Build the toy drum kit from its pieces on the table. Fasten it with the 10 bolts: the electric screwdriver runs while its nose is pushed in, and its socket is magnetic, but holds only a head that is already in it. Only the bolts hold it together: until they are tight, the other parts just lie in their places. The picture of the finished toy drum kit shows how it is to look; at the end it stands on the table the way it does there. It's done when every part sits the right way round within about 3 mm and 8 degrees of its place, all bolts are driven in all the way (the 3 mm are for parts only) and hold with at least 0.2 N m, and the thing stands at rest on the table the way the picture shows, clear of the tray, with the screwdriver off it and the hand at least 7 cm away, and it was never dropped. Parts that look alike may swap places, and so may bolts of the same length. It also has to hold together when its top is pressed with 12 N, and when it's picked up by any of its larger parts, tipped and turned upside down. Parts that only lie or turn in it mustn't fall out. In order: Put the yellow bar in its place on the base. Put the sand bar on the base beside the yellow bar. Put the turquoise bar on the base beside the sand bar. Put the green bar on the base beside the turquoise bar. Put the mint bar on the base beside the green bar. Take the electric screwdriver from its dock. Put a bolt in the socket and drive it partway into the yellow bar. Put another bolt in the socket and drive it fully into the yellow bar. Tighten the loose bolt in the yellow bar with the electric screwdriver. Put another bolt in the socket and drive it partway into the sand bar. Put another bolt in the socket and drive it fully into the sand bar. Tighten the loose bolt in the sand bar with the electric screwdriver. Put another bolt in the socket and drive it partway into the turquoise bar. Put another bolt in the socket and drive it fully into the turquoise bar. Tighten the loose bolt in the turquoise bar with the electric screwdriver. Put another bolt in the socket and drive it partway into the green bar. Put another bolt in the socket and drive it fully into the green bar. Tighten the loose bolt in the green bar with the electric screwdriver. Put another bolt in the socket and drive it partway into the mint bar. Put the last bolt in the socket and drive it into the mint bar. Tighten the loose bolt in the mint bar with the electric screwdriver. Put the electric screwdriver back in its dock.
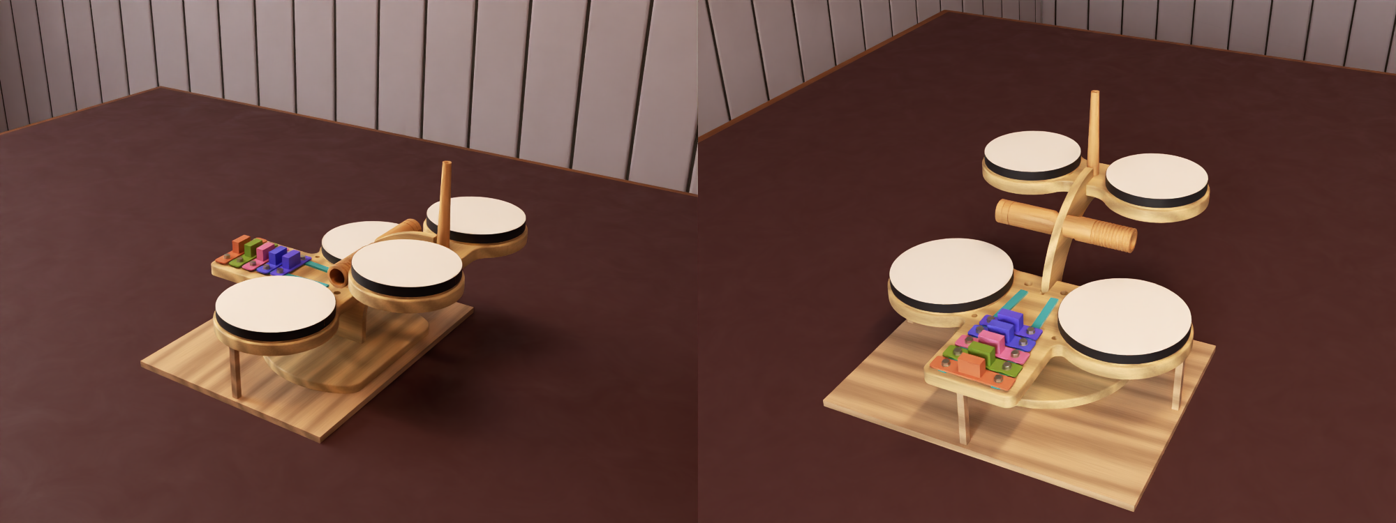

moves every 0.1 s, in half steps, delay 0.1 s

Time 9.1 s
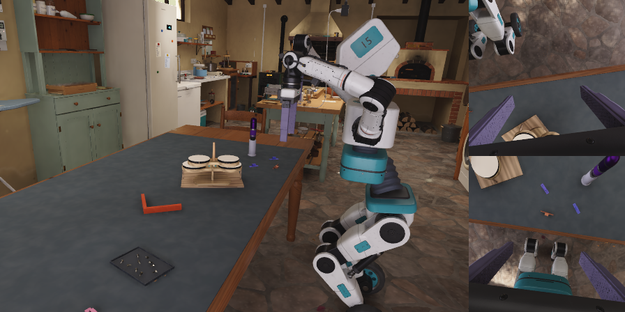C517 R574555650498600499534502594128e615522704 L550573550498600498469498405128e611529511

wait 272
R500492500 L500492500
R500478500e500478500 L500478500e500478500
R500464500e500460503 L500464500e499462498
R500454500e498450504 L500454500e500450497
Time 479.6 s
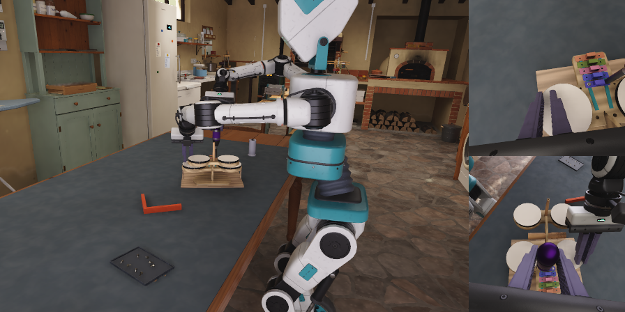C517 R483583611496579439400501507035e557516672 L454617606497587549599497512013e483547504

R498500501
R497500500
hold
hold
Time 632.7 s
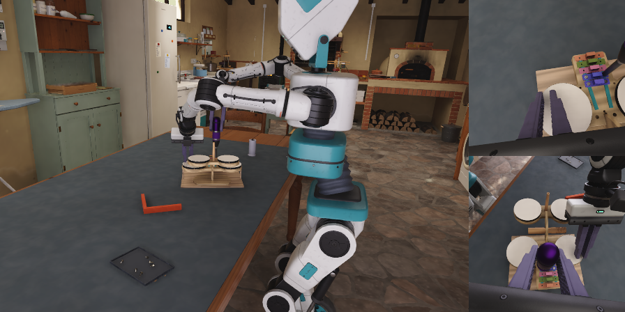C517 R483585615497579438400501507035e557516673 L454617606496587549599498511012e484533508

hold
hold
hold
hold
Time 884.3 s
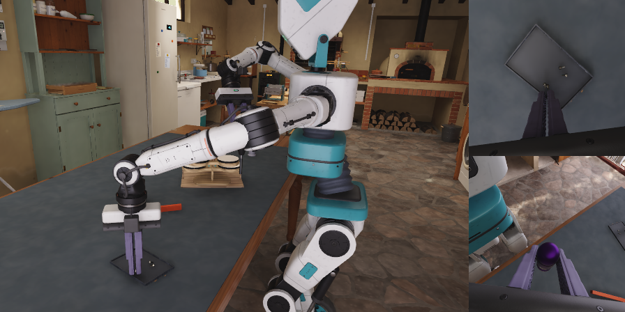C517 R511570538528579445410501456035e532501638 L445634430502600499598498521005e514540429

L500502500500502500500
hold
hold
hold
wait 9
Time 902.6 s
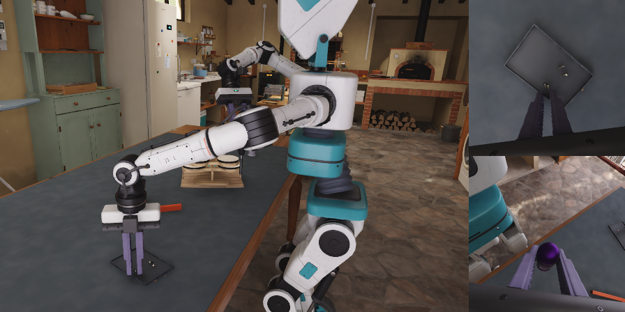C517 R511570538528579445410501456035e532501638 L445634431502600499598498520013e514540429

L502500516500498500500
L503502520
L504502519
L502504513
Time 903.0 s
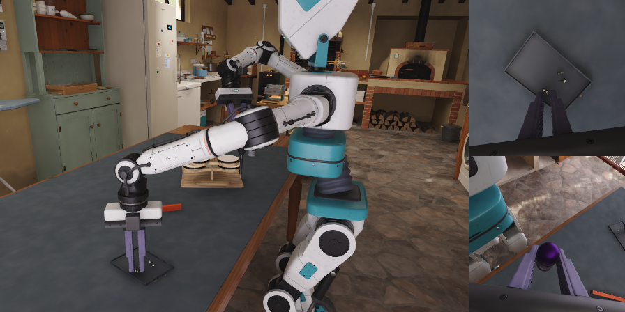C517 R511570538528579445410501456035e532501638 L446634434502600499598498521013e515540429

L502508506
L501510502
L500508503
L498504507
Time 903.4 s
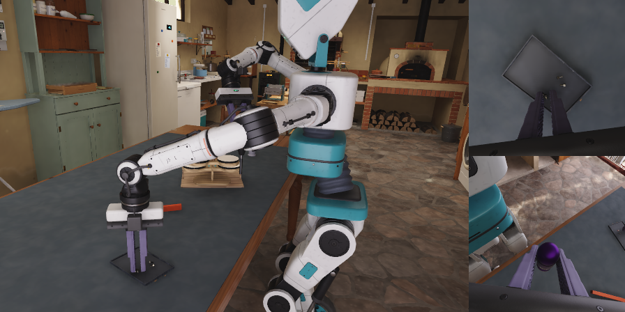C517 R512570538528579445410501456035e532501638 L446636435502600499598498521013e514541429

L497506512
L497506517
L498504521
L498506521
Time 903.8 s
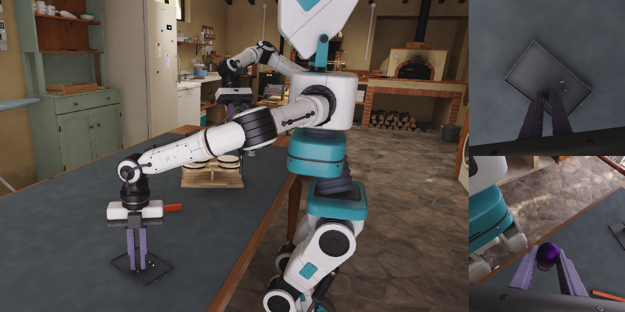C517 R512570538528579445410501456035e532501638 L445636439502600499598499521013e513541430

L497506520
L497506520
L497504517
L500498510
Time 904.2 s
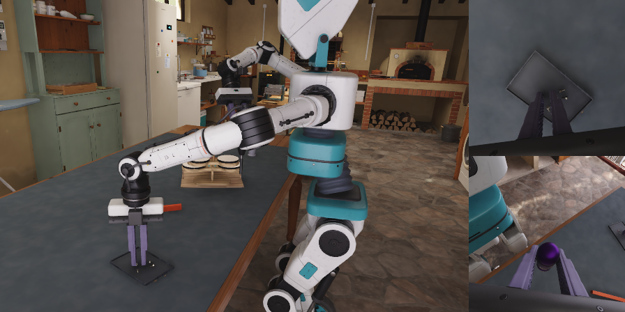C517 R512570538528579445410501456035e532502638 L444636443502600499598498521013e512541431

L498492501
L498490487
L498492477
L497496475
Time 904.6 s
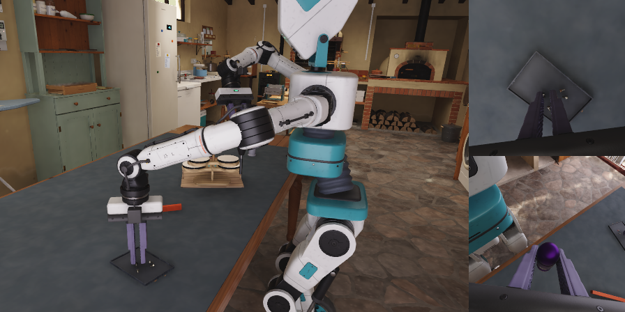C517 R511570538528579445410501456035e532502638 L444634441502600499598498521013e512540431

L497498480
L499500488
hold
L500500500500498500500
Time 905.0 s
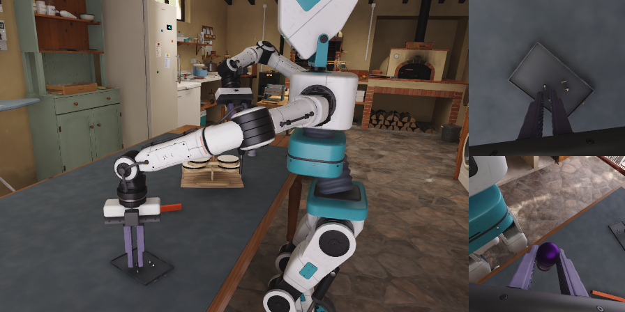C517 R511570538528579445410501456035e532501638 L443634438502600499598498521013e513541430

L500500500
hold
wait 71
L498504504500498500500
L497508510500494500500
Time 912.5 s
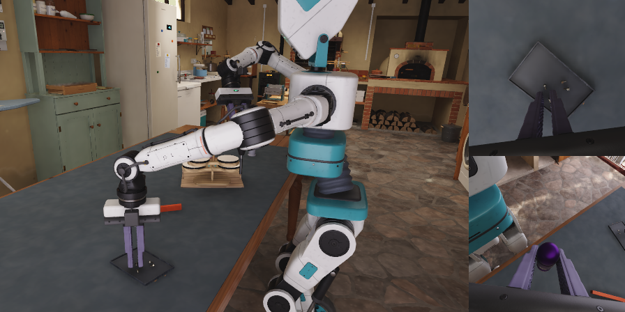C517 R511570538528579445410501456035e532501638 L443634438502600499598498522013e512541431

L497510510
L499510506
L500508500
L500508497
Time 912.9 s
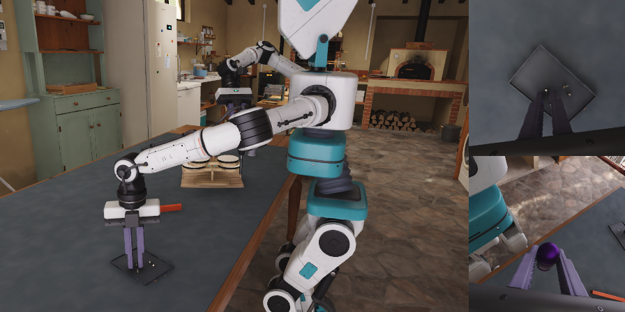C517 R511570538528579445410501456035e532501638 L443636439502600499597498524013e511541431

L502506496
L502504496
hold
hold
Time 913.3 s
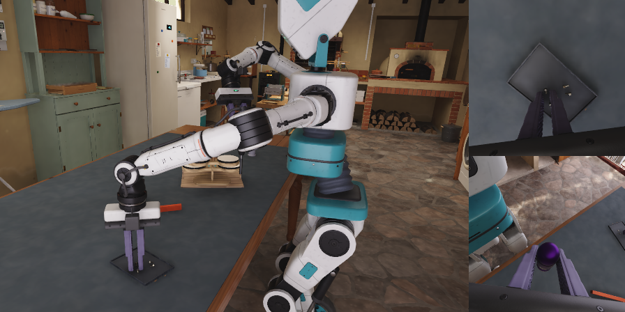C517 R511570538528579445410501456035e532501638 L443637439502600499597498524013e511542431

hold
hold
hold
hold
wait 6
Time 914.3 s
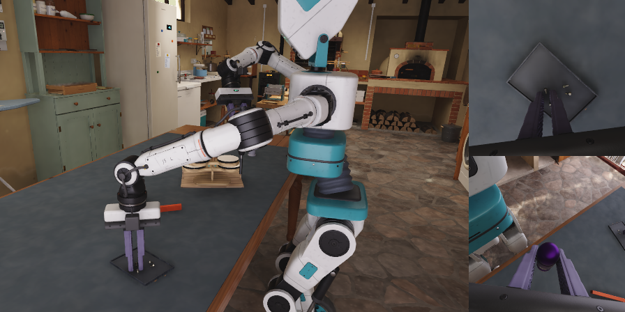C517 R511570538528579445410501456035e532501638 L443637439502600499597498524013e511542431

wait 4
L500502500500500500495
hold
hold
hold
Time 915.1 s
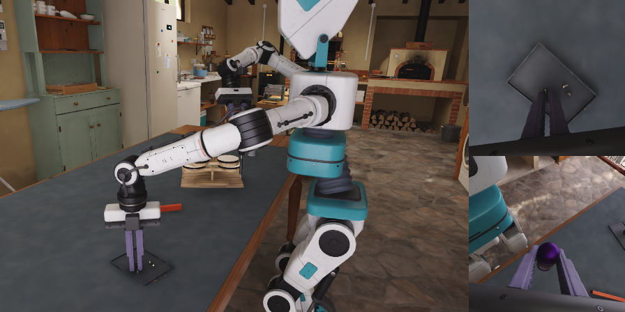C517 R511570538528579445410501456035e532501638 L443637438502600499597498524006e511542431

hold
hold
hold
L500502500500500500494
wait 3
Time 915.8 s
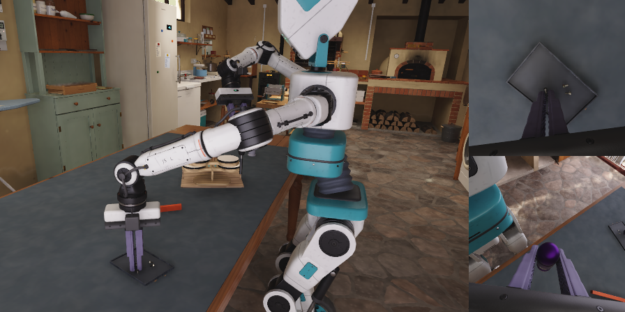C517 R511570538528579445410501456035e532501638 L443637438502600499597498524002e511542431

hold
hold
hold
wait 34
R499498498500504500500 L500494500
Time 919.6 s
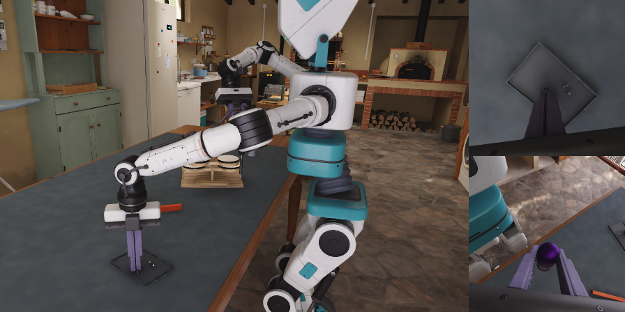C517 R511570538528579445410501456035e532501638 L443637438502600499597498524002e511542431

R499498498500512500500 L500482500
R497498500500520500500 L506472515506504501500
R497498500500526500500 L521472539516512501500
R497498500500524500500 L536476565524520502500
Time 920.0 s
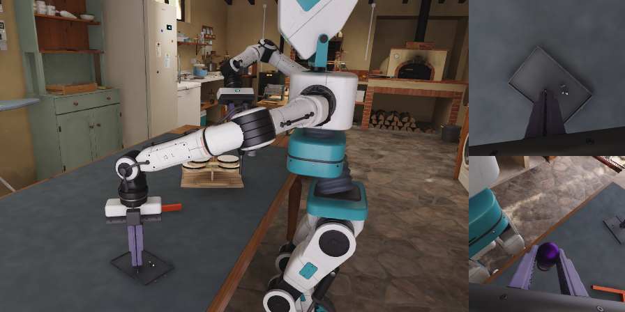C517 R511571538520579442405501469035e535498640 L445633442502600504598497520002e515540429

R497498500500520500500 L547484587531526502500
R498498501500514500500 L553488598536528501500
L555488601537530500500
L556486600537530500500
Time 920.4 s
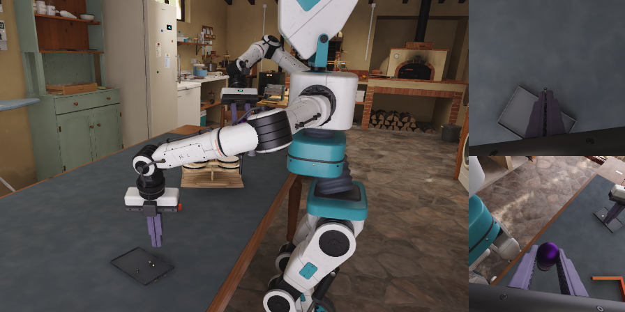C517 R511570538513579440402501480035e537495641 L456630462504596528600497499002e522540424

L558486599538530497500
L560488598537530493500e498498501
L560488598536530491500
L561486596536530491500
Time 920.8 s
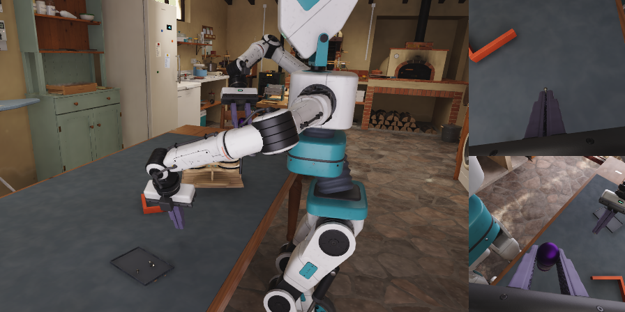C517 R511570538514579440402501479035e537494641 L469627483516585550597497475002e523540424

L563486595536530488500
L562482594535528487500e467510519
L561482592534528485500
L561482589533530483500
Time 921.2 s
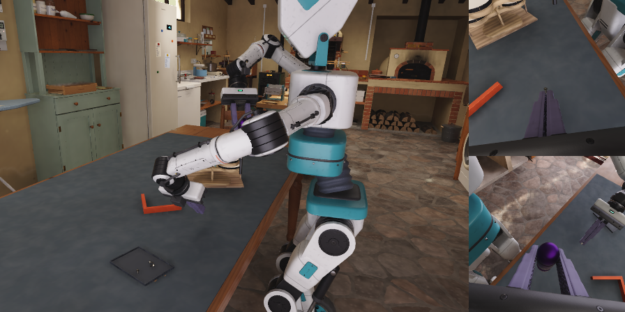C517 R511570538514579440402501479035e537495641 L482623503535568564589497454002e517543428

L564482590530530480500
L563482588529530479500e449528545
R500498500499500498500 L560482585527528480500
L558480582526528478500e459548553
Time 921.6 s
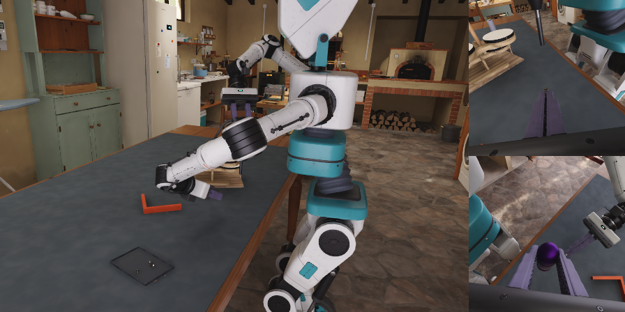C517 R511571538514579440402502479035e537495641 L495620522559546566576497435002e506550438

L559482576523526478500e470566554
L552486564519520481500e484560542
L542486546510512490500
L531486532505504496500
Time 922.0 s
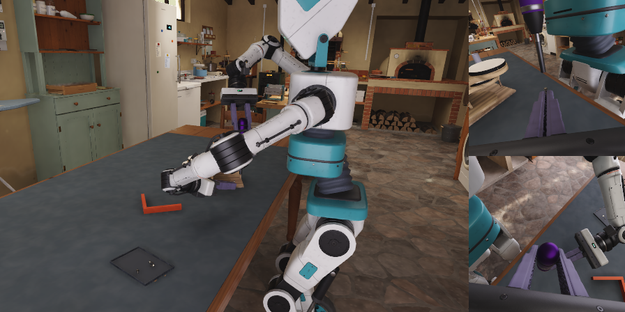C517 R511571538514578440402502479035e537496641 L506617536574528561564497423002e501561447

L524490522
L515494514
L506498505
hold
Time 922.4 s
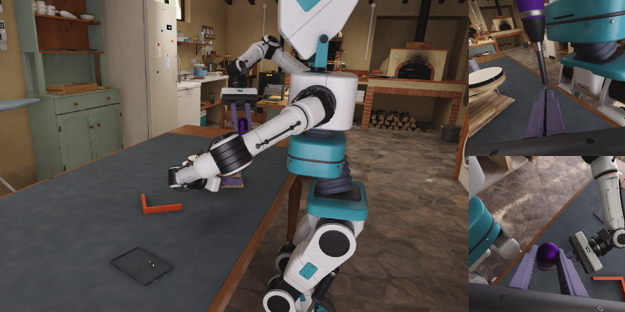C517 R511570538514578439402502479035e537496641 L510615540574528561564498423002e501561446

hold
hold
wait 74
R500504503
R500512503
